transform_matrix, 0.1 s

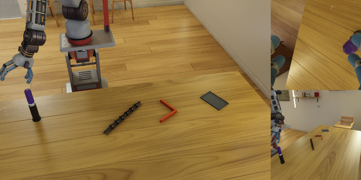R 636 -341 307, 2 -56 -83, -33 78 -54, 110, tips 18 -63 147, 18 63 147, -18 63 147, -18 -62 147. Base. Camera 1806 4 1125, -74 17 -64, 22 98 1
matrix: -0.944 -0.329 0.019 0.636 -0.283 0.777 -0.562 -0.341 0.170 -0.536 -0.827 0.307; gripper: 0.110; thumb: 0.018 -0.063 0.147; index: 0.018 0.063 0.147; middle: -0.018 0.063 0.147; ring: -0.018 -0.062 0.147
base: 0.000 0.000 0.000

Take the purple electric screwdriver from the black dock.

matrix: -0.987 -0.144 -0.069 0.634 -0.104 0.905 -0.412 -0.329 0.122 -0.399 -0.909 0.293; thumb: 0.018 -0.062 0.147; ring: -0.018 -0.063 0.147
